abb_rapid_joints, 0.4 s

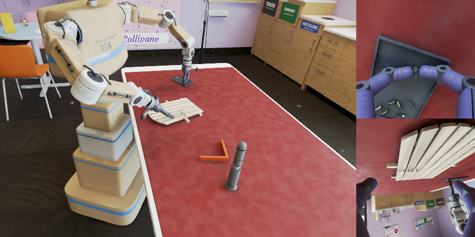R joints 70 40 -107 105 -15 -8 -9, 392 -57 107, 24 72 -65, -87 45 18, 110, tips 0 -64 146, 0 63 147. L joints 83 51 -130 63 -45 14 -165, 383 519 5, 0 0 -100, -9 -100 0, 7, tips 0 12 130, 0 -11 130. Torso joints 532. Base. Camera 693 -1058 758, -18 81 -56, 97 25 6
T_ROB_R: MoveAbsJ [70.4,39.7,-107.1,104.9,-14.5,-7.8,-9.3], vmax, fine, tool0;
T_ROB_R: g_MoveTo 109.9;
T_ROB_R: Set_thumb [0.0,-63.6,146.1];
T_ROB_R: Set_index [0.0,62.9,146.6];
T_ROB_L: MoveAbsJ [82.6,50.5,-129.9,62.8,-45.2,14.3,-165.1], vmax, fine, tool0;
T_ROB_L: g_MoveTo 6.8;
T_ROB_L: Set_thumb [0.0,12.3,130.4];
T_ROB_L: Set_index [0.0,-11.1,130.3];
Set_torso [531.9];
Set_base [0.0,0.0,0.0];

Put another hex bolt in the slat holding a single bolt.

T_ROB_R: Set_thumb [0.0,-64.0,145.9];
T_ROB_R: Set_index [0.0,62.6,146.5];
T_ROB_L: MoveAbsJ [82.1,50.3,-129.9,62.6,-44.7,14.1,-165.0], vmax, fine, tool0;
T_ROB_L: Set_thumb [0.0,11.8,130.3];
T_ROB_L: Set_index [0.0,-10.9,131.1];
Set_base [-0.1,0.2,0.0];
